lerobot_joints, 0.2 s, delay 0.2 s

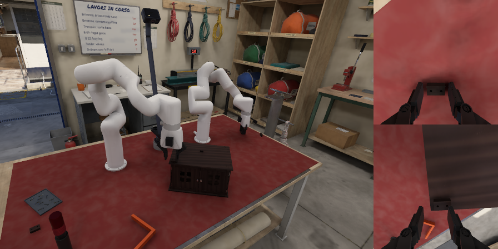R joints 50 -15 -21 134 -6 60 -105, 408 -146 216, 1 0 -100, 68 74 1, 45. L joints 21 -34 -104 145 -56 41 23, 136 697 28, 0 1 -100, 87 -49 0, 47. Camera 1111 -556 762, -74 52 -42, 55 83 5
{"right_j1.pos": 49.9, "right_j2.pos": -14.8, "right_j3.pos": -20.7, "right_j4.pos": 133.5, "right_j5.pos": -6.1, "right_j6.pos": 60.3, "right_j7.pos": -104.6, "right_grip.pos": 50, "left_j1.pos": 20.5, "left_j2.pos": -33.6, "left_j3.pos": -103.8, "left_j4.pos": 144.6, "left_j5.pos": -55.7, "left_j6.pos": 41.0, "left_j7.pos": 22.6, "left_grip.pos": 52}

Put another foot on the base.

{"right_j1.pos": 43.4, "right_j2.pos": -23.4, "right_j3.pos": -24.6, "right_j4.pos": 142.2, "right_j5.pos": -10.9, "right_j6.pos": 59.7, "right_j7.pos": -93.1, "right_grip.pos": 50, "left_j1.pos": 21.0, "left_j2.pos": -33.7, "left_j3.pos": -104.4, "left_j4.pos": 144.6, "left_j5.pos": -56.1, "left_j6.pos": 40.8, "left_j7.pos": 22.9, "left_grip.pos": 24}
